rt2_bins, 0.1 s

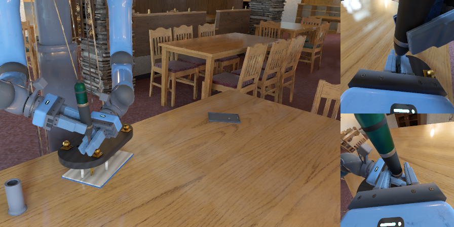R 525 -131 213, 51 78 -36, 78 -60 -18, 38. L 531 -132 135, 45 -77 -45, -87 -50 -2, 14. Base. Camera 1291 -403 573, -74 55 -38, 58 81 3

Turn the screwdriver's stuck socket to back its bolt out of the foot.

0 128 128 128 128 128 128 156 128 128 128 128 128 128 255 128 128 128
